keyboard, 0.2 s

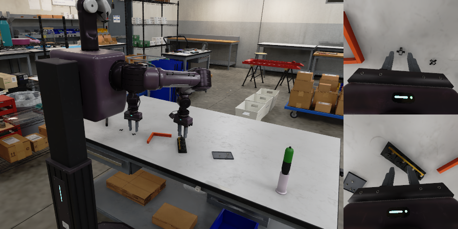R 76 635 1353, 0 100 1, -71 -1 70, 33. L -240 681 1524, 0 100 0, -94 0 33, 36. Base. Camera 719, 1 35 94, 100 -2 0

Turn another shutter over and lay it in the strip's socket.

L> f4
